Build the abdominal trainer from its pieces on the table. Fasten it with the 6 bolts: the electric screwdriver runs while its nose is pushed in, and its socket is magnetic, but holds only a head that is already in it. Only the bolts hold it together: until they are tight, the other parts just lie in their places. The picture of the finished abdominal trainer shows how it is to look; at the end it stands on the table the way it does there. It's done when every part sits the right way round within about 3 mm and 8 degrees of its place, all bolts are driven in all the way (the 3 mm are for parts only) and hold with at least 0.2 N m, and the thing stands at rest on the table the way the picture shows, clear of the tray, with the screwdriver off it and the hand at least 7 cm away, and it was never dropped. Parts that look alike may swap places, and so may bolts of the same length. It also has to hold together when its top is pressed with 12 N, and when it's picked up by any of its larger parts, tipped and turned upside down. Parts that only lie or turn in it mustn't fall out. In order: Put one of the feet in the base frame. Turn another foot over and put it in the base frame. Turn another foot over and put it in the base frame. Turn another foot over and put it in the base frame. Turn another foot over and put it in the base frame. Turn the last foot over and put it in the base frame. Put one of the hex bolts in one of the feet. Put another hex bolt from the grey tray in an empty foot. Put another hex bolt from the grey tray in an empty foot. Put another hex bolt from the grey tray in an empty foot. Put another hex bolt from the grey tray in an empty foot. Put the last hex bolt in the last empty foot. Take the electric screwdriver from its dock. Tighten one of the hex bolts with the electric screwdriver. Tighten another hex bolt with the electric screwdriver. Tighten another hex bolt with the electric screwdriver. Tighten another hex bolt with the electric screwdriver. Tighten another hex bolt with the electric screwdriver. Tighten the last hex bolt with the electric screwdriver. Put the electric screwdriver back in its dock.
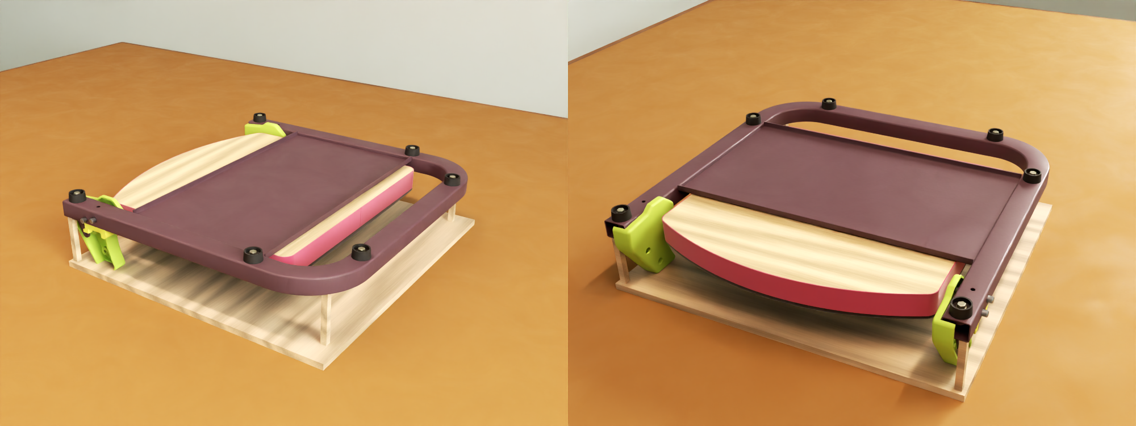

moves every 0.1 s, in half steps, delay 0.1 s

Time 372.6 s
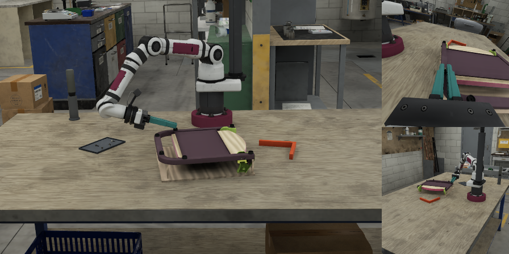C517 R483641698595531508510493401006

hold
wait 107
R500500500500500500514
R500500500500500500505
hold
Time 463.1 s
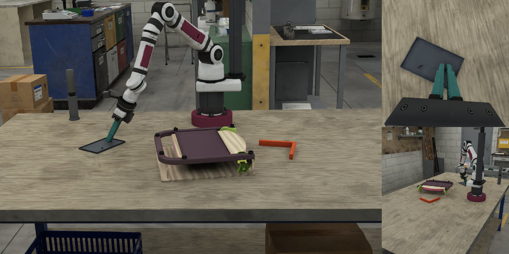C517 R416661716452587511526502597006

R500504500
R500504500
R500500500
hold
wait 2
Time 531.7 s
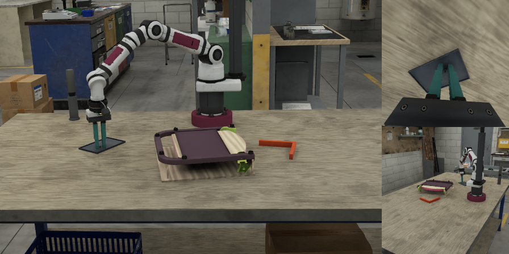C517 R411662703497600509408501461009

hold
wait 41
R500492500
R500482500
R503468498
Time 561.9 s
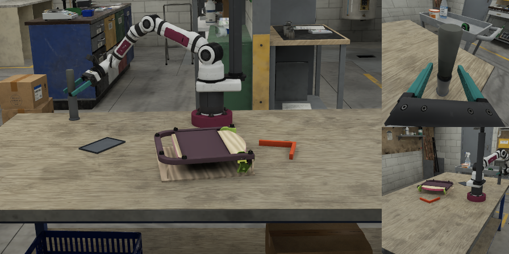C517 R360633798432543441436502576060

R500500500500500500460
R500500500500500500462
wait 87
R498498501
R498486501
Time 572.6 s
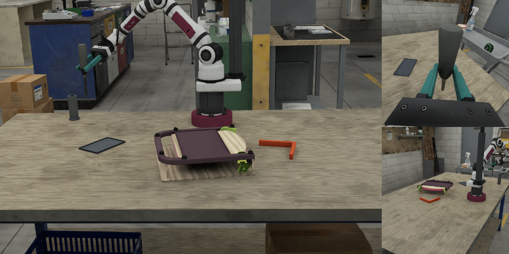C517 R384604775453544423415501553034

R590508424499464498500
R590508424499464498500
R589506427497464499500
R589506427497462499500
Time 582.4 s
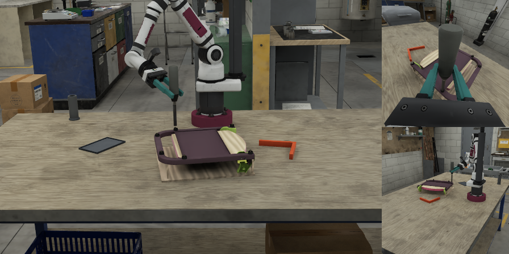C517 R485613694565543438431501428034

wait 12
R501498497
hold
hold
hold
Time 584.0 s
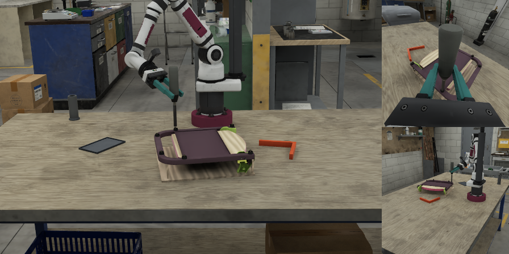C517 R485614693565543438431501428034

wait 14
R500500500
hold
R500502500
hold
R500502500
hold
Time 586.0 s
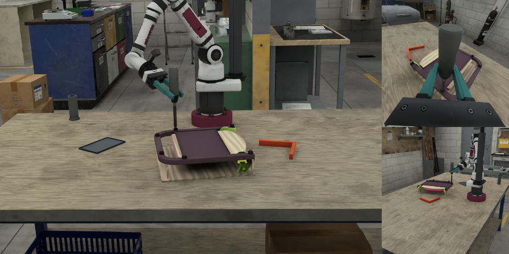C517 R485614693565543438431501428034

R500502500
hold
R498502501
hold
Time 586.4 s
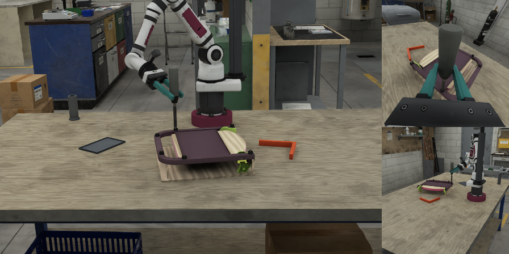C517 R485615693565543438431501428034

R500502500
hold
hold
hold
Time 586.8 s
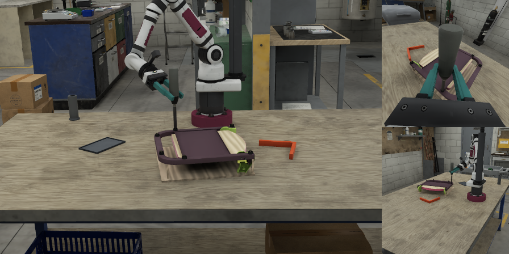C517 R485615693565543438431501428034

hold
hold
hold
R500500500
R500502500
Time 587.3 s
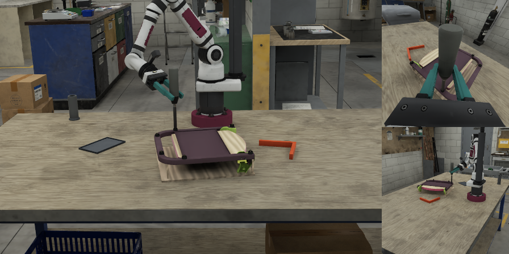C517 R485615693565543438431501428034

R501502502
R501504502
hold
hold
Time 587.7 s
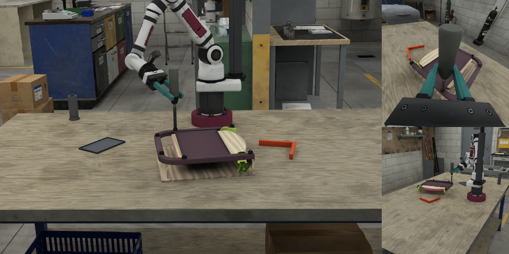C517 R485615693565543437430501428034

R503502501
hold
hold
R503500501
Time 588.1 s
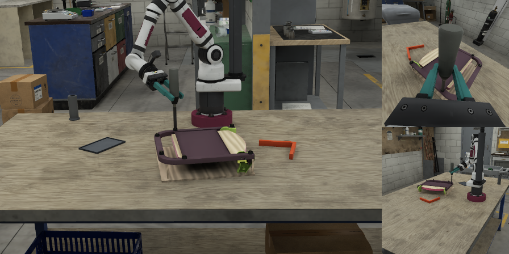C517 R485615693565543437430500428034

R504500500
R504500500
hold
hold
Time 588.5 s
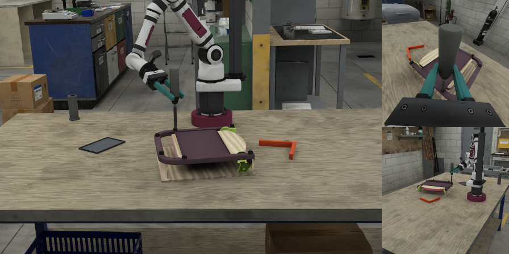C517 R486615693565544437430500428034

hold
hold
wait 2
R500500500
hold
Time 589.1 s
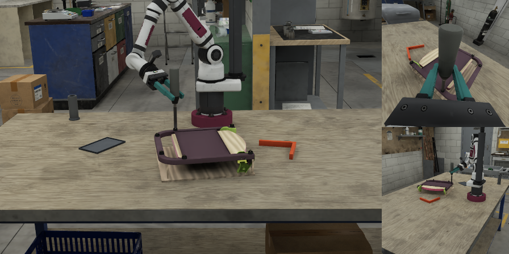C517 R486615693565544438430500428034

R497500499
R497500499501500497500
hold
R501500497
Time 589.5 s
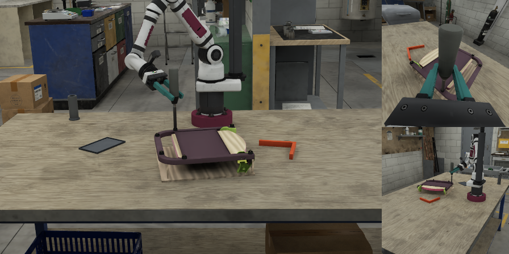C517 R485615693565543438431501428034

hold
R504500500
hold
R503502501
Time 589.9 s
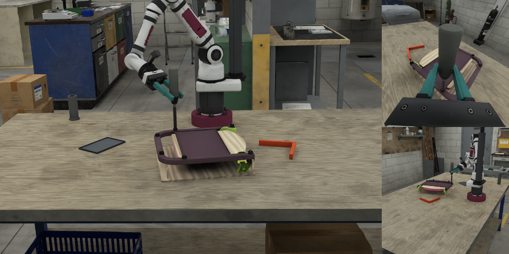C517 R485615693565544438431501428034

R501500502
R499500503
hold
R498502501
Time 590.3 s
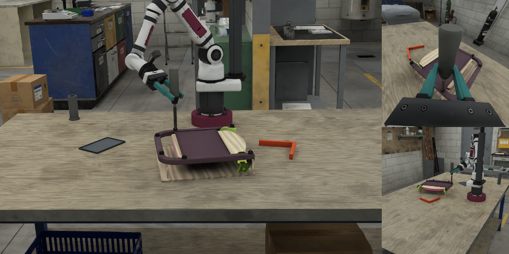C517 R485615693565543437430501428034

R499502498
R499500498
R502500499
hold
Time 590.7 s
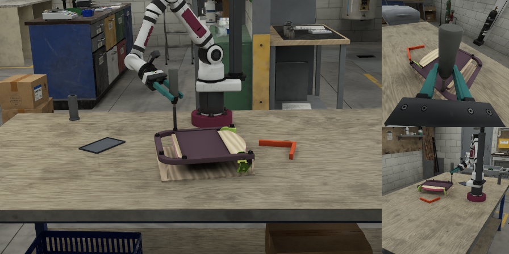C517 R485615693565543438431501428034

hold
hold
hold
hold
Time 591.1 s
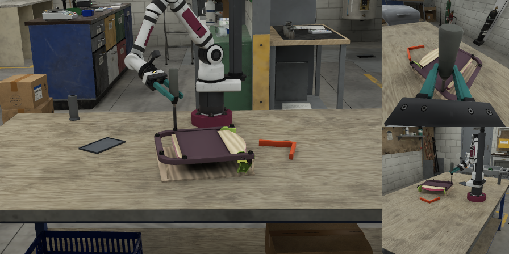C517 R485615693565543438431501428034

hold
hold
hold
hold
hold
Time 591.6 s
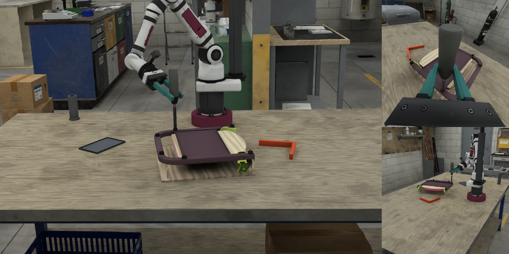C517 R485615693565543438431501428034

hold
hold
hold
hold
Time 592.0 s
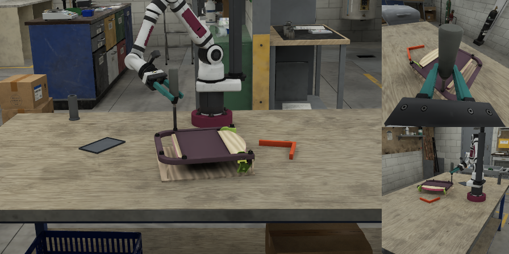C517 R485615693565543438431501428034

hold
hold
hold
hold
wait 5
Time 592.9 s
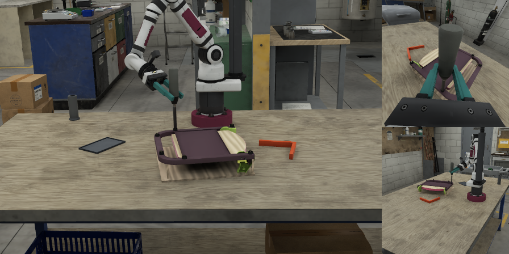C517 R485615693565543438431501428034

hold
hold
hold
hold
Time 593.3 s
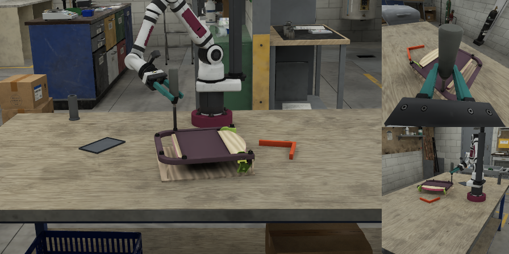C517 R485615693565543438431501428034

hold
hold
hold
hold
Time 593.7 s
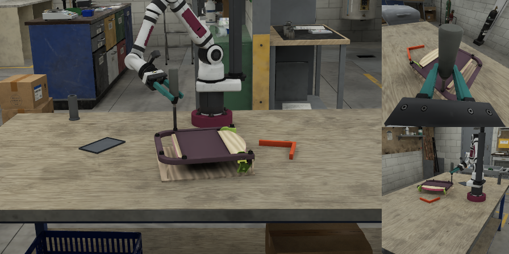C517 R485615693565543438431501428034

hold
hold
hold
hold
hold
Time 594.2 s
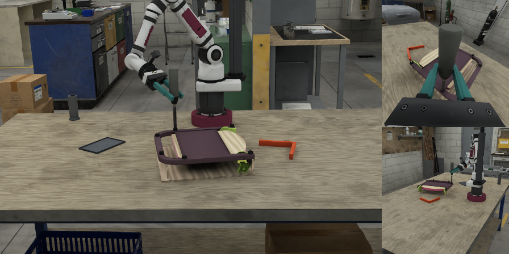C517 R485615693565543438431501428034

hold
hold
hold
hold
hold
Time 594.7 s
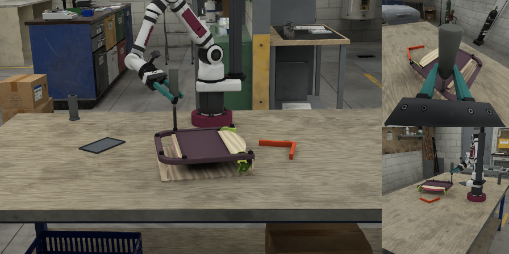C517 R485615693565543438431501428034

hold
hold
hold
hold
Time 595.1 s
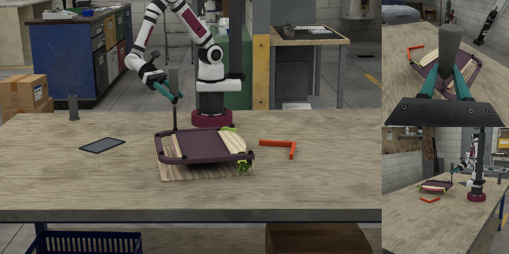C517 R485615693565543438431501428034

hold
hold
R502502499
R502504499
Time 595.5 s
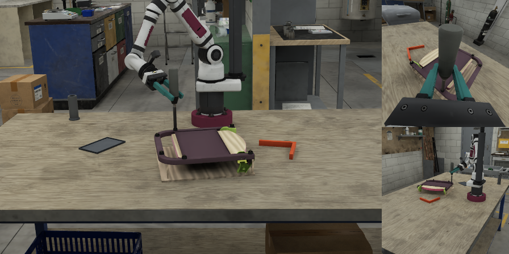C517 R485615693565543438431501428034

hold
hold
hold
hold
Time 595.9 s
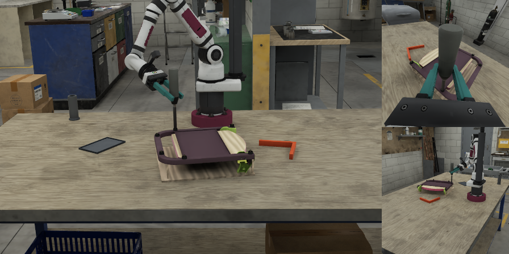C517 R485616693565543438430501428034

R503504501
hold
hold
R500502500
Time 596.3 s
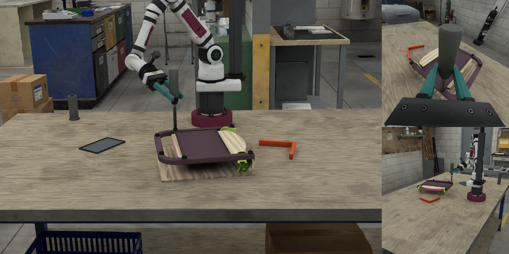C517 R485616693565543438430501428034

hold
R502504499
hold
hold
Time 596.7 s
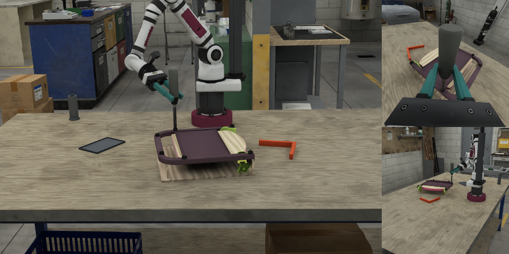C517 R485616693565543438430501428034

hold
hold
hold
R502504499
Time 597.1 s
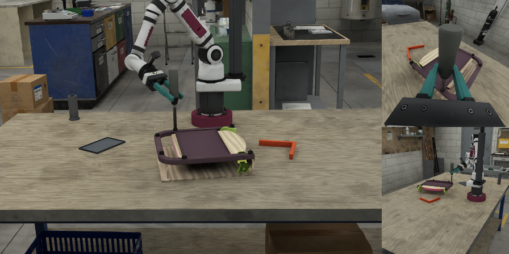C517 R485616693565543438431501428034

hold
hold
hold
hold
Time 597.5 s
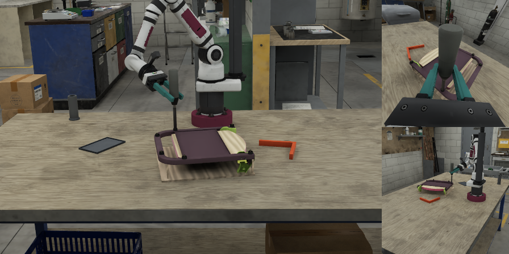C517 R485616693565543438431501428034

hold
hold
hold
hold
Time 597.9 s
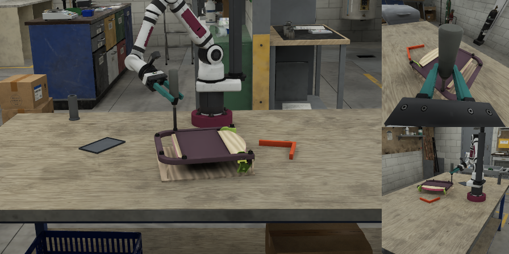C517 R485616693565543438431501428034

hold
hold
hold
hold
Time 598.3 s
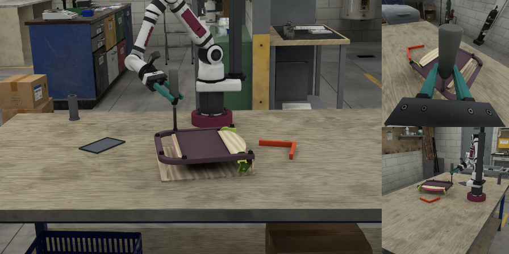C517 R485616693565543438430501428034

hold
hold
hold
hold
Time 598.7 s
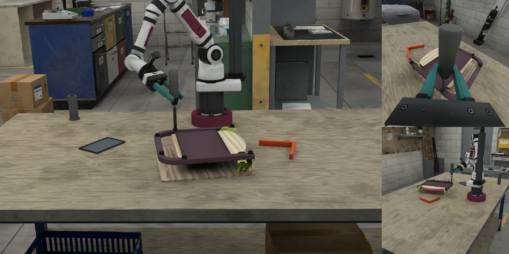C517 R485616693565543438430501428034

hold
hold
R503504501
hold
hold
